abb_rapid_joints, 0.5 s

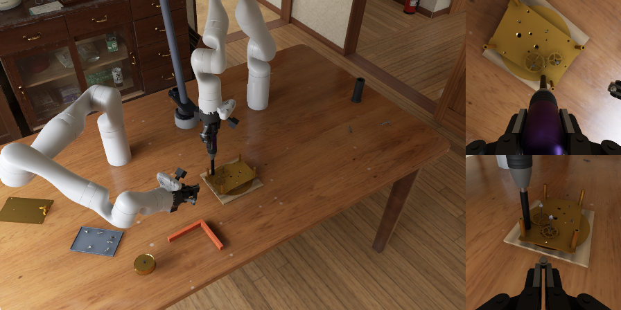R joints -51 82 -68 98 16 58 100, 431 -196 87, -30 82 -49, 94 34 0, 3. L joints 67 31 21 87 -12 63 -80, 352 -74 195, 1 -1 -100, 59 -81 1, 33. Camera 1343 -610 1194, -61 39 -69, 53 85 0
T_ROB_R: MoveAbsJ [-50.6,81.8,-68.4,98.3,16.1,58.1,99.8], vmax, fine, tool0;
T_ROB_R: g_MoveTo 2.8;
T_ROB_L: MoveAbsJ [67.3,31.3,21.3,87.2,-12.5,63.0,-79.6], vmax, fine, tool0;
T_ROB_L: g_MoveTo 33.5;

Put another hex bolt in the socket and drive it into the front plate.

T_ROB_R: g_MoveTo 0.0;
T_ROB_L: MoveAbsJ [67.3,32.1,21.1,88.1,-12.6,62.0,-79.4], vmax, fine, tool0;
T_ROB_L: g_MoveTo 0.0;
